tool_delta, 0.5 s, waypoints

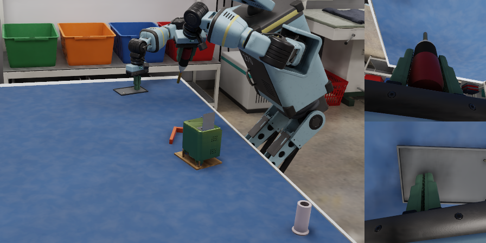R -186 792 2409, 0 100 0, -68 0 -73, 2. L 34 490 1882, -15 87 47, -95 0 -30, 37. Base. Camera 807, 2 37 93, 100 -5 0

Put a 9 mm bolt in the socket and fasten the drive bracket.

R518508470497503486501 L499500499500500500463
